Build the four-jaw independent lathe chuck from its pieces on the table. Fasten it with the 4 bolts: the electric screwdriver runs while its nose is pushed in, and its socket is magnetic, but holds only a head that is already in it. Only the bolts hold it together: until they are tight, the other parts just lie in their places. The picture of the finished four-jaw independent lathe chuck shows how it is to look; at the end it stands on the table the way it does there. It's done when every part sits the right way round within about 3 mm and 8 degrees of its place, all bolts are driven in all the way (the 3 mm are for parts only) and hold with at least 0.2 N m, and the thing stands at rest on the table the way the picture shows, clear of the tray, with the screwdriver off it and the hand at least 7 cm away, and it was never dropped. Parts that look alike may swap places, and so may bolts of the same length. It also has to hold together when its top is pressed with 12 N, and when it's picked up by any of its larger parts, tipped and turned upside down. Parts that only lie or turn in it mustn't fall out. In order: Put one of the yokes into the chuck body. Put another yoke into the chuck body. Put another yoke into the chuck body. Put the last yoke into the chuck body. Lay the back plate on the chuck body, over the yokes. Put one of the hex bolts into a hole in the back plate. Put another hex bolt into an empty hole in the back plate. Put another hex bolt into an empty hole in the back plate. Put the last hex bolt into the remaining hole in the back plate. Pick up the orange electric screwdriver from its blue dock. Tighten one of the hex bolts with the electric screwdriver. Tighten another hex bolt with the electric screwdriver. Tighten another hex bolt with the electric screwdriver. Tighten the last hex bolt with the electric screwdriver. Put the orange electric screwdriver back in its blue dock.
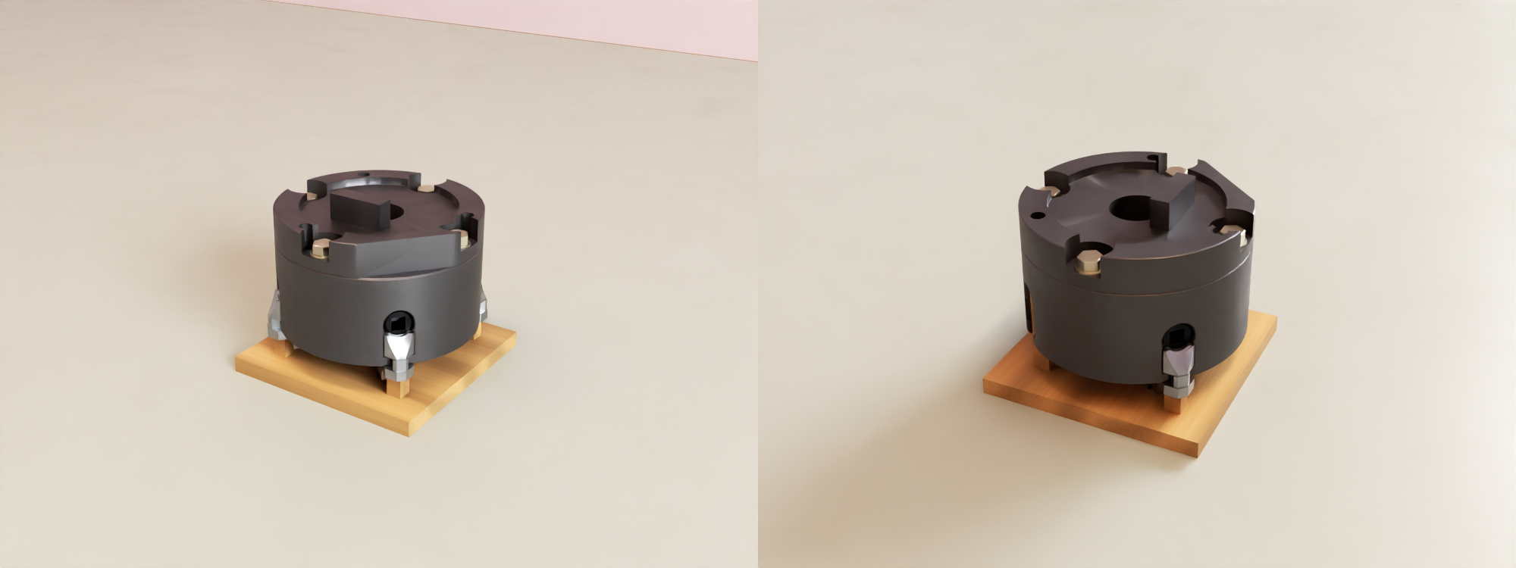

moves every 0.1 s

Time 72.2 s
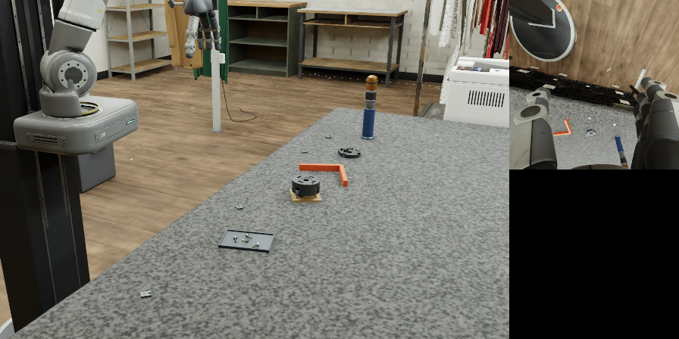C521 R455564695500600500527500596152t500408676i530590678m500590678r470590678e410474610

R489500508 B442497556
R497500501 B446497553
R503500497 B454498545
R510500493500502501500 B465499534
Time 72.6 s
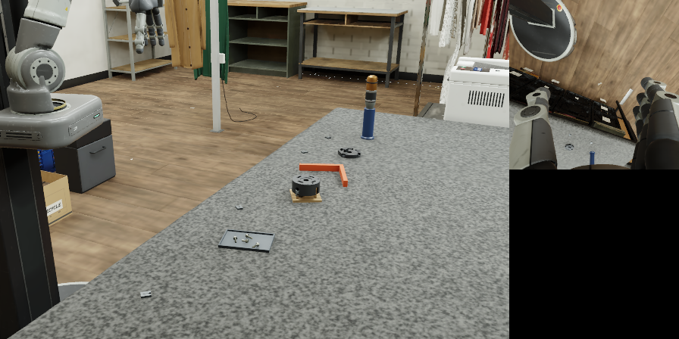C521 R403564718501600500506500600152t500408676i530590678m500590678r470590678e383474623

R518500489500504501500 B478499522
R523500487500505501500
R524500487500505501500
R520500490500504500500
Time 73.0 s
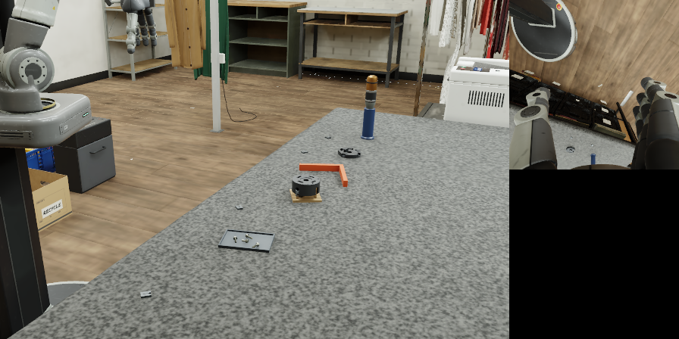C521 R402564716500600500509500600152t500408676i530590678m500590678r470590678e377474623

R509499495500502500500
R501499498500501500500
hold
R501500499
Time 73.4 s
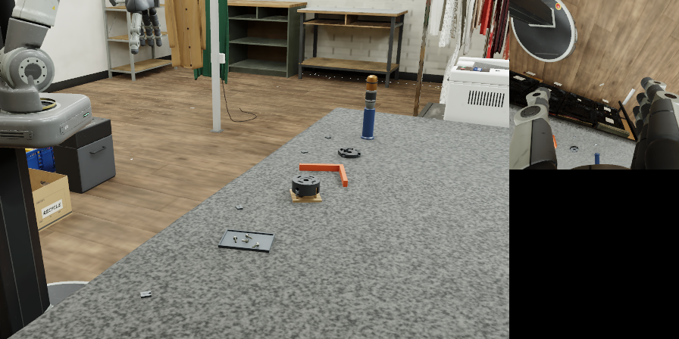C521 R404564715500600500511500599152t500408676i530590678m500590678r470590678e377473622

R501500500
hold
hold
hold
hold
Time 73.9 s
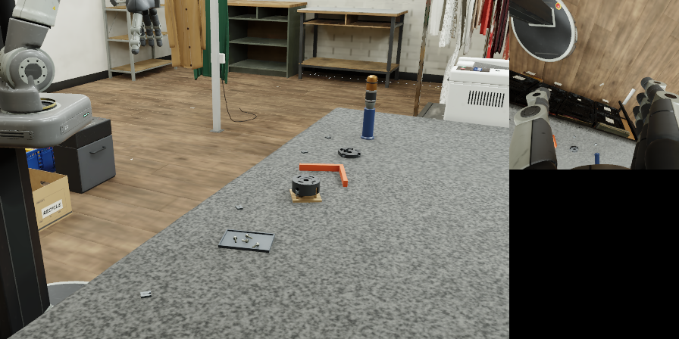C521 R405564715500600500511500599152t500408676i530590678m500590678r470590678e377474622

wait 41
Ri500504499r500504499
Ri500514494r500514494
Ri500522488r500522488
Ri500520488r500520488
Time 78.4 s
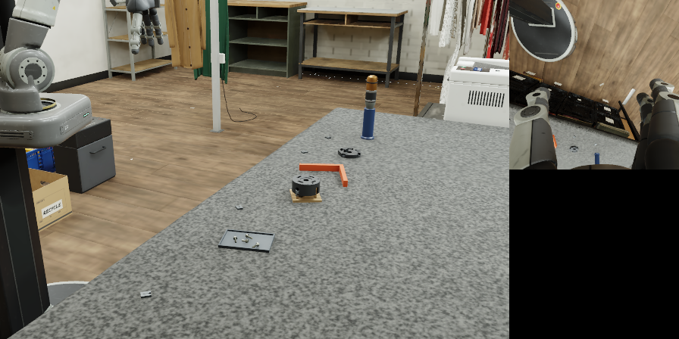C521 R405564715500600500511500599152t500408676i530603673m500590678r470603673e377474622

Ri500516489r500516489
Ri500514489r500514489
Ri500510491r500510491
hold
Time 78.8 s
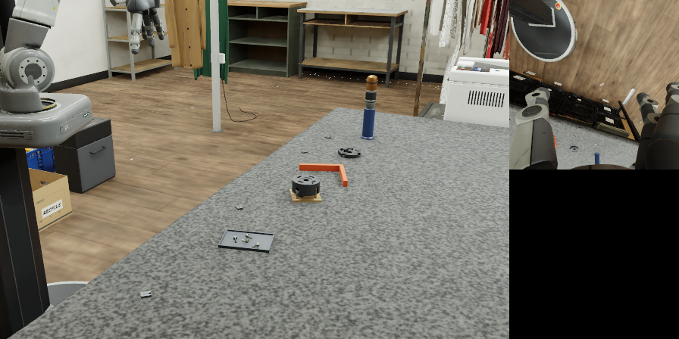C521 R405564715500600500511500599152t500407676i530622659m500590678r470622659e377474622

hold
hold
Ri500501500r500501500
Ri500500501r500500501
Ri500500501r500500501
